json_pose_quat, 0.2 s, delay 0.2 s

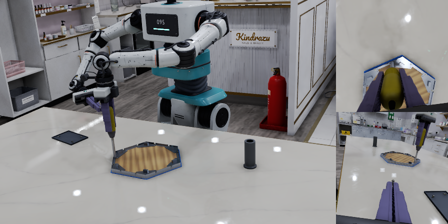R 364 -250 81, 17 96 -23, 98 -18 0, 2. L 576 119 142, 0 1 -100, -85 -52 -1, 34. Base. Camera 1464 1359 721, -66 -68 -34, -70 71 -7
{"right": {"position": [0.364, -0.250, 0.081], "rotation": [0.398, -0.602, -0.504, -0.475], "gripper": 0.002}, "left": {"position": [0.576, 0.119, 0.142], "rotation": [0.004, -0.871, 0.491, 0.002], "gripper": 0.034}, "base": [0.000, 0.000, 0.000]}

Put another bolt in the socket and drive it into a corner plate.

{"right": {"gripper": 0.000}, "left": {"position": [0.576, 0.119, 0.134], "rotation": [0.000, -0.871, 0.491, 0.000], "gripper": 0.024}}
